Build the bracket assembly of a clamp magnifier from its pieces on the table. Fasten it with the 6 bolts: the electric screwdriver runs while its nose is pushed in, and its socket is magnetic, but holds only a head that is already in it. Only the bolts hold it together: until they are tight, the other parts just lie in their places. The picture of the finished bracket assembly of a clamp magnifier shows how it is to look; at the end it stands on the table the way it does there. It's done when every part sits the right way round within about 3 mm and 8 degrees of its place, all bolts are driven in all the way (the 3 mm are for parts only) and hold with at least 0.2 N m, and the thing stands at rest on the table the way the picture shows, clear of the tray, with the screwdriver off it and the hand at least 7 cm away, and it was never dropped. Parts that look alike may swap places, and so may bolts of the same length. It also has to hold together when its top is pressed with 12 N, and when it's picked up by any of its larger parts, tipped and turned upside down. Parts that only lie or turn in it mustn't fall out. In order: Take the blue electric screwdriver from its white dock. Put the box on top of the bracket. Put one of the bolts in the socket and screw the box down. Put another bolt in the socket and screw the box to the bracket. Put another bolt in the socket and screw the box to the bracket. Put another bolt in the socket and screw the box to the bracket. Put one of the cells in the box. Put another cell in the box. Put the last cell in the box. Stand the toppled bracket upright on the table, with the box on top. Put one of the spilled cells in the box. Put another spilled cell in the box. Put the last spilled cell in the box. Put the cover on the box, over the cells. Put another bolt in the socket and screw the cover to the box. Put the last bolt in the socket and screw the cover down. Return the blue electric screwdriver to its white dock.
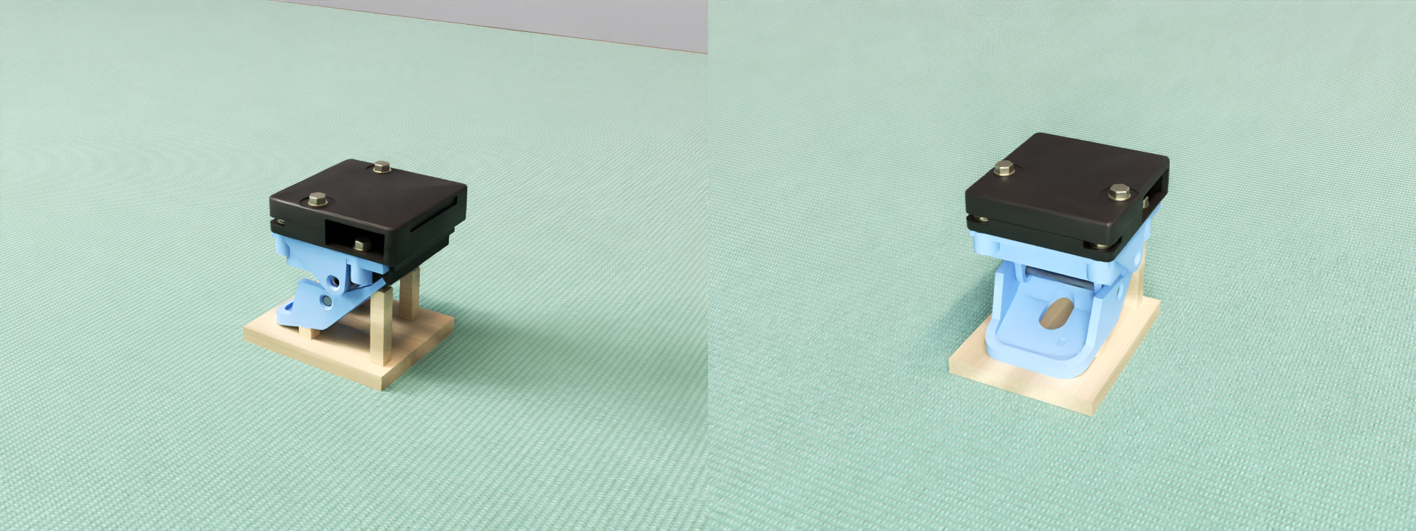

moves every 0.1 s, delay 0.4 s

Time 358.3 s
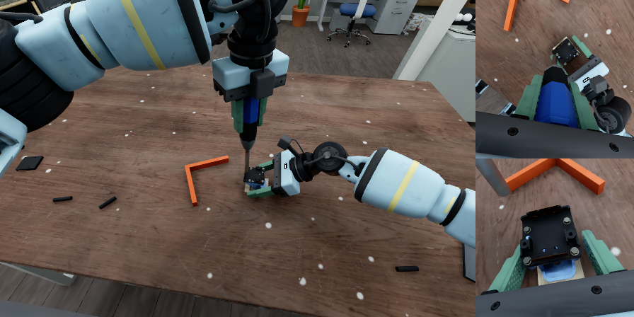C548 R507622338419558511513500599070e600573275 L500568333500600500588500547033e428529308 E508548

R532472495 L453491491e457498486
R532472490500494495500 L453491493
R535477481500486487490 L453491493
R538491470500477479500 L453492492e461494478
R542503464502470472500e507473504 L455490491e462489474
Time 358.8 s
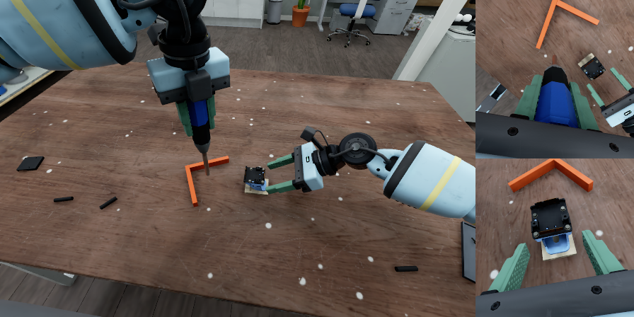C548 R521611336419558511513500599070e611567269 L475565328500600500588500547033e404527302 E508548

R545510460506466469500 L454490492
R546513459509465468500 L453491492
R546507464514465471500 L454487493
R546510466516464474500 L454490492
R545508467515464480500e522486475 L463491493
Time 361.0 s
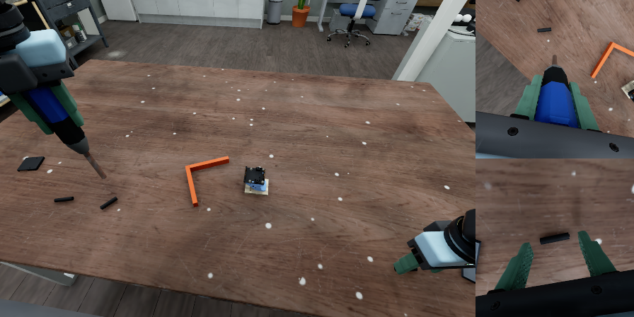C548 R588617283500600501400500495060e640545229 L427556320500600500588500547033e369527276 E508548

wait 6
R503500500
R508500501
R514501502499500499500
R520501503
R519500504
R514500503
R509500502
hold
hold
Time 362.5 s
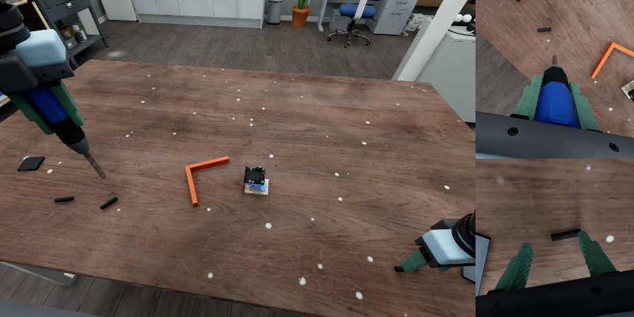C548 R595617284501600500400500495060e641545225 L427556320500600500588500547033e369527276 E508548

hold
hold
hold
hold
hold
hold
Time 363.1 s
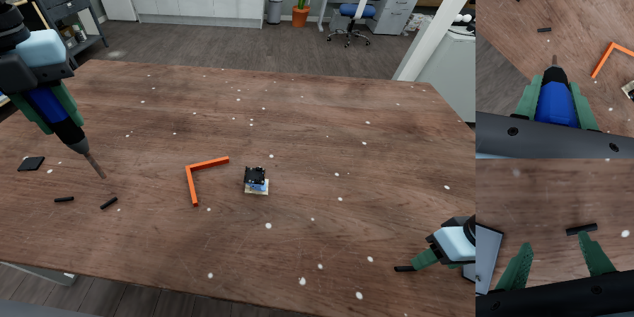C548 R598617285501600500400501495060e641545224 L427556320500600500588500547033e369527276 E508548

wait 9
R500500500500502500500
R499500500500509500500
R498500500500518500500
R497499500500530500500e500497502
R496499500500541500500
R495500500501546500500
R495501499500548500500
R496501499500548500500
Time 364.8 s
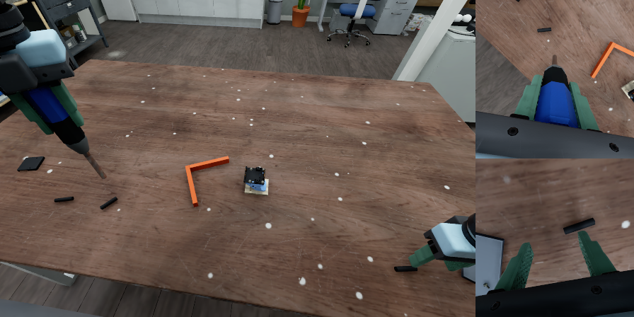C548 R597617285500600499403501523060e641544225 L427556320500600500588500547033e369527276 E508548

R496500499500547500500e500499502
R495500499500547500500
R495500500500547500500
R495501500500548500500
R495500500501548500500
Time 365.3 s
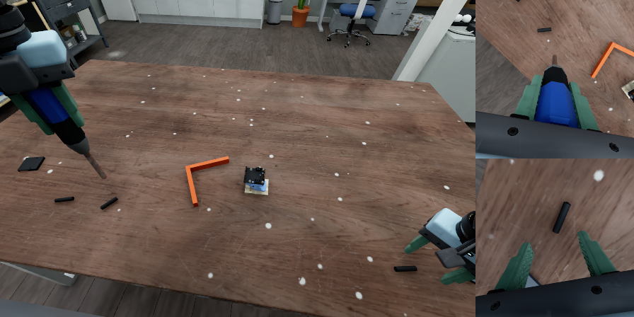C548 R594617285500600499456501590060e641545226 L427556320500600500588500547033e369527276 E508548

R495500499500547500500e500498503
R495500499500547500500
R495499500500548500500
R495500499500548500500
R495500499500547500500
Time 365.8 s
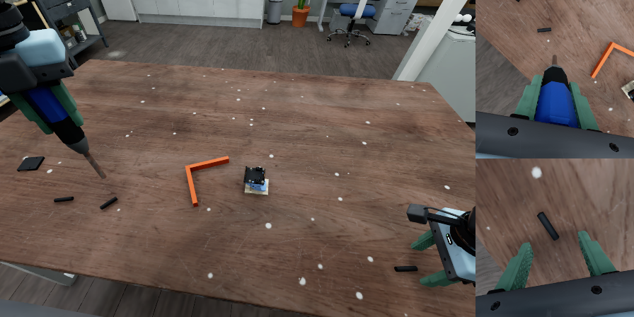C548 R592617285500600500543500590060e641545228 L427555319500600500588500547033e369527276 E508548

R495500500500544500500
R497500500500533500500e499498502
R498500500500521500500
R499500500501511500500
hold
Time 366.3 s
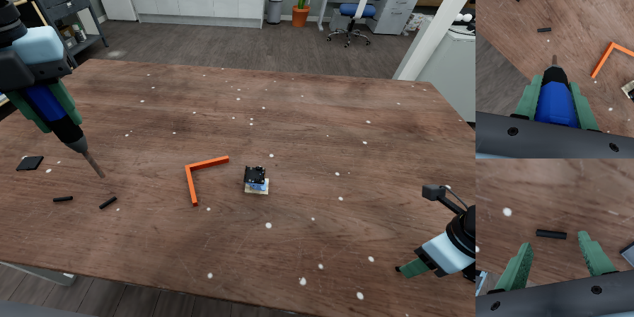C548 R589616284500600500597500524060e640546229 L427555319500600500588500547033e369527276 E508548

R500500500500500500500
R500500500
hold
hold
hold
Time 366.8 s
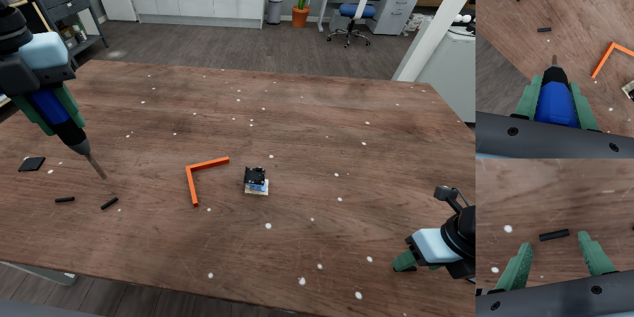C548 R588618285500600500600500504060e640547230 L427557320500600500588500547033e369528276 E508548

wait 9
R500503500
R499507500
R499510501
R500512501
R501510500
R501506500
R500502500
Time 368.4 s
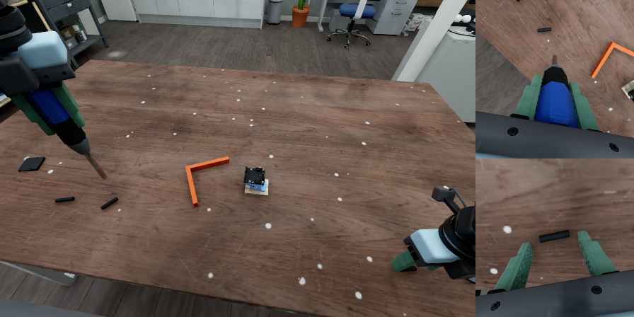C548 R588620285500600500600500505060e640547231 L427556320500600500588500547033e369528276 E508548

hold
R500500500500500500460
R500500500500500500460
R500500500500500500460
R500500500500500500490
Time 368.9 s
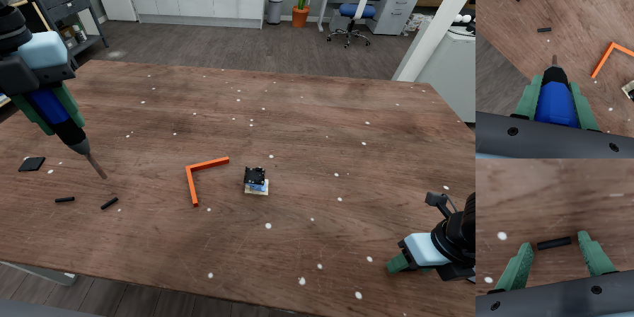C548 R588623285500600500600500505060e640548231 L427556320500600500588500547033e369528276 E508548

R500500500500500500490
R500500500500500500490
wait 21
R500497500
R500493500
R503486502
R509480506500501500500
R520480514500502500500
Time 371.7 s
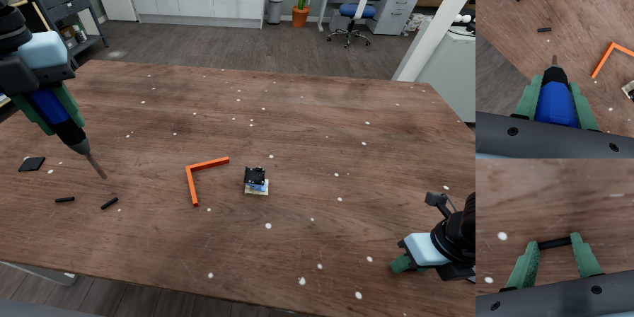C548 R588623285500600500600500505042e640548231 L427557320500600500588500547033e369528276 E508548

R531484522500503500500
R536488527500504500500
R537490529500504499500
R536489528500504499500
R535487528500504500500e498494510
